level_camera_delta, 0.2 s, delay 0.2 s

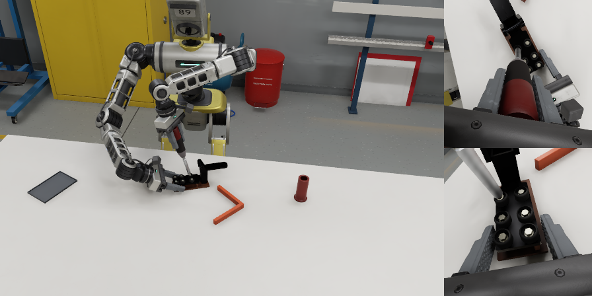R -133 1039 1205, 86 47 21, 24 0 -97, 58. L -135 872 1232, 26 97 -3, -46 10 -88, 33. Base. Camera 1055, 1 59 81, 100 -2 0

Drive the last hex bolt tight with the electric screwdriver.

R499502500500500501487 L508503500500500504477 B500500500
